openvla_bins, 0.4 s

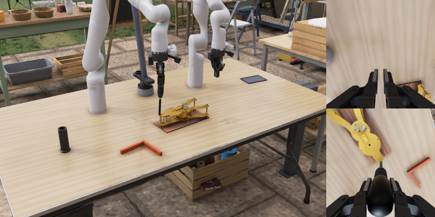R -12 -133 1694, 2 90 43, 3 43 -90, 34. L 300 -202 2024, 1 90 44, 37 41 -84, 10. Camera 876, -1 -90 -44

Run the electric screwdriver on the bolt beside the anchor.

128 127 128 128 128 128 73 128 128 128 128 128 128 30
